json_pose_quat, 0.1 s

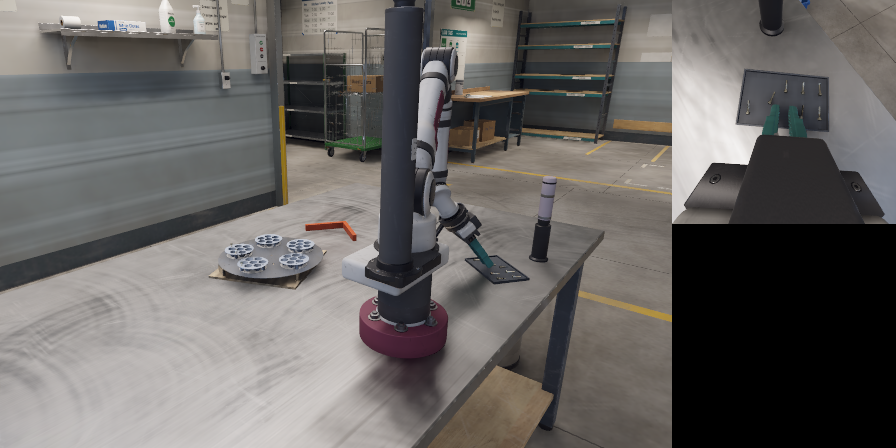R -5 -379 28, -37 -49 -79, -80 60 0, 13. Camera -425 704 510, 61 -72 -33, -77 -64 -1
{"arm": {"position": [-0.005, -0.379, 0.028], "rotation": [0.292, 0.422, -0.846, 0.146], "gripper": 0.013}}

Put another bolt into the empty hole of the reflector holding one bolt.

{"arm": {"position": [-0.005, -0.379, 0.030], "rotation": [0.292, 0.420, -0.847, 0.145]}}
